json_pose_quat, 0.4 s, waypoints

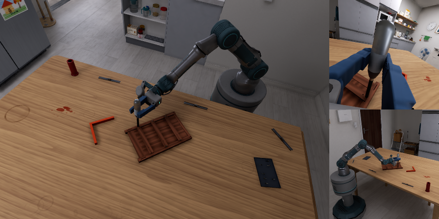R 624 -560 164, 93 -37 -4, -37 -93 -1, 29. Base. Camera 1111 -303 887, -60 -13 -79, -32 94 9
{"arm": {"position": [0.624, -0.560, 0.164], "rotation": [0.128, 0.707, -0.137, 0.682], "gripper": 0.029}, "base": [0.000, 0.000, 0.000]}

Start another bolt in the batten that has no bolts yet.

{"arm": {"position": [0.625, -0.560, 0.159], "rotation": [0.128, 0.710, -0.136, 0.679], "gripper": 0.000}}
